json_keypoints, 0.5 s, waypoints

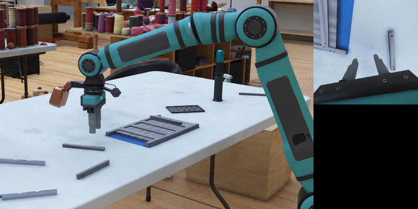R 792 226 48, -1 -1 -100, -39 92 -1, 47. Base. Camera -322 1526 572, 54 -81 -25, -83 -56 2
{"arm": {"points": [793.3, 227.8, 168.0, 804.8, 195.6, 48.2, 779.0, 257.3, 47.8]}, "base": [0.0, 0.0, 0.000]}

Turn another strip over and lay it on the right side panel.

{"arm": {"points": [793.9, 227.9, 165.3, 804.8, 198.4, 45.2, 780.1, 257.3, 45.4]}}
